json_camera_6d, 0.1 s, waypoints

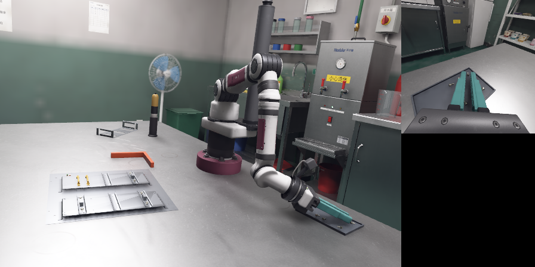R 380 219 812, 88 47 3, -8 22 -97, 11. Camera 376, 10 -97 -22
{"arm": {"position": [0.380, 0.219, 0.812], "rotation": [0.461, -0.856, -0.232, -0.082, 0.220, -0.972], "gripper": 0.011}}

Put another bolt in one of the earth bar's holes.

{"arm": {"position": [0.388, 0.226, 0.812], "rotation": [0.462, -0.863, -0.206, -0.029, 0.217, -0.976], "gripper": 0.011}}
